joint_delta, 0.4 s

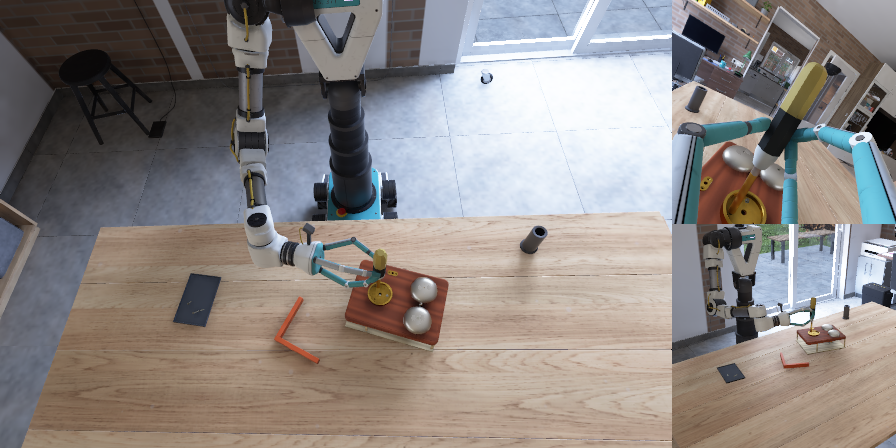R joints 18 13 -15 94 103 -60 16, 595 81 961, 25 96 8, 97 -25 0, 19, tips 0 -23 198, 4 12 195, -4 12 195. Torso joints 397. Base. Camera 951 65 1808, -49 -9 -86, -2 100 -9

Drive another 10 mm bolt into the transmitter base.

R500499500493501498495501t499533488i480478487m521479487 B500500500
